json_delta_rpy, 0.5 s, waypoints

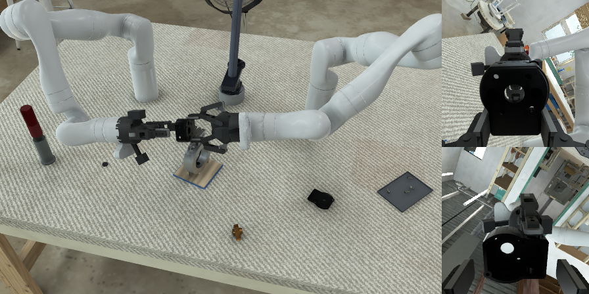R 510 -54 270, 1 98 22, -86 12 -49, 82. L 492 5 272, 0 -98 -22, -52 -19 83, 49. Camera 1250 253 989, -69 -16 -70, -23 97 0

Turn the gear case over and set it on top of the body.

{"right": {"position": {"x": -0.2, "y": 21.5, "z": 4.7}, "rotation": {"roll": -0.5, "pitch": -0.1, "yaw": 0.4}}, "left": {"position": {"x": 0.0, "y": 0.1, "z": 0.2}, "grip": 0.45}}
